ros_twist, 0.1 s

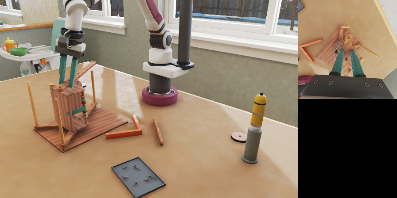R 476 10 976, 15 -18 -97, 58 -78 24, 21. Camera 865 758 1261, -66 -64 -40, -69 72 0

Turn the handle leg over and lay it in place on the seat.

twist: {linear: {x: 0.042, y: 0.036, z: -0.013}, angular: {x: 0.00, y: 0.00, z: 0.00}}
gripper: {position: 0.000}
